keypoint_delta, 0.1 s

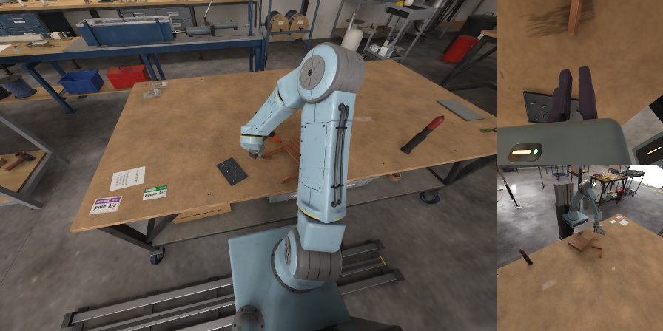R 53 600 519, 21 93 29, 81 0 -58, 11. Base. Camera 675, 0 79 61, 100 0 0

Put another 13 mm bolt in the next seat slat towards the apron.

R477499481468511472474511481
